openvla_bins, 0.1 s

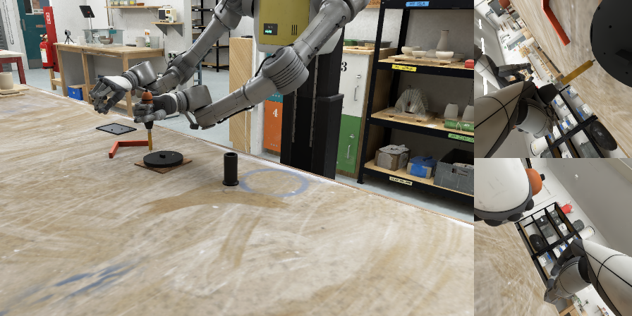R -442 -150 1216, -56 81 -15, -12 -26 -96, 0, tips 18 39 122, 19 63 124, 7 47 80, -11 43 71. L -291 -112 1135, -31 39 -87, 95 8 -30, 0, tips 22 -64 115, 22 -41 73, 6 -40 72, -10 -37 66. Base. Camera 457, 1 -94 -35

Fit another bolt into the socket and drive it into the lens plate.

129 131 136 132 140 120 0 128 128 128 128 128 128 128 128 128 128 128 128 128 130 129 128 128 128 0 128 128 128 128 128 128 128 128 128 128 128 128 128 128 128
